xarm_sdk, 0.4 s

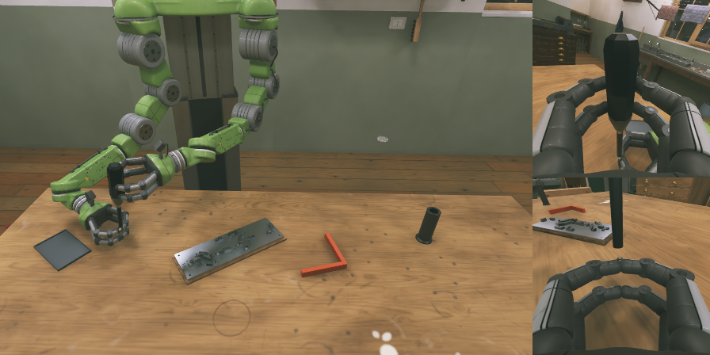R 504 -301 44, 69 67 -26, 70 -72 -1, 0, tips 18 -6 130, 18 5 130, -18 6 131, -18 -6 131. L 534 -266 235, 48 -88 -5, -84 -48 24, 26, tips 18 20 146, 18 -22 146, -18 -22 145, -18 21 146. Base. Camera 1292 -64 717, -81 20 -55, 23 97 1
right.set_servo_cartesian([504.0, -301.5, 43.8, -178.7, -74.9, 43.0])
right.set_gripper_position(0)
right.move_thumb(18.2, -6.0, 130.0)
right.move_index(18.4, 5.2, 130.2)
right.move_middle(-18.4, 5.9, 130.5)
right.move_ring(-18.4, -5.7, 130.7)
left.set_servo_cartesian([533.9, -266.1, 234.9, 101.4, -75.7, 17.8])
left.set_gripper_position(178)
left.move_thumb(18.4, 20.5, 145.7)
left.move_index(18.4, -21.9, 145.8)
left.move_middle(-18.4, -21.7, 145.5)
left.move_ring(-18.4, 20.7, 145.5)
base.move(0.0, 0.0, 0.0)

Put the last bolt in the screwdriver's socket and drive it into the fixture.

right.set_servo_cartesian([504.0, -299.5, 53.5, -179.0, -74.9, 43.2])
right.move_thumb(18.2, -3.7, 128.8)
right.move_index(18.4, 0.2, 126.3)
right.move_middle(-18.4, 0.8, 128.0)
right.move_ring(-18.4, -0.7, 128.2)
left.set_servo_cartesian([533.8, -266.0, 235.7, 101.2, -75.7, 17.9])
left.set_gripper_position(79)
left.move_thumb(18.5, -10.2, 129.9)
left.move_index(18.4, 21.1, 120.9)
left.move_middle(-18.4, 20.2, 121.5)
left.move_ring(-18.4, -21.3, 121.5)
